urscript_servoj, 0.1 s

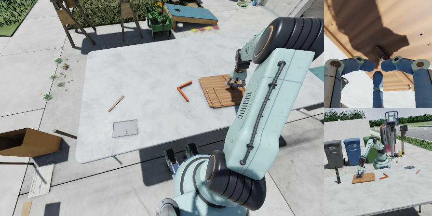R joints 38 39 85 -19 39 -41, 411 -435 49, -6 -35 -93, 94 29 -17, 12, tips 0 -14 133, 12 7 133, -12 7 133. Torso joints 180. Base. Head -14 62. Camera 41 194 650, 46 -11 -88, -24 -97 0
servoj([0.6558, 0.6786, 1.4876, -0.3310, 0.6860, -0.7204])
rq_move(233)
set_thumb([0.000, -0.014, 0.133])
set_index([0.012, 0.007, 0.133])
set_middle([-0.012, 0.007, 0.133])
set_torso([0.180])
set_base([0.000, 0.000, 0.0000])
set_head([-0.2446, 1.0811])

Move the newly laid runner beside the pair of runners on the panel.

servoj([0.6563, 0.6737, 1.4856, -0.3284, 0.6944, -0.7256])
set_base([0.000, 0.000, 0.0001])
set_head([-0.2471, 1.0793])
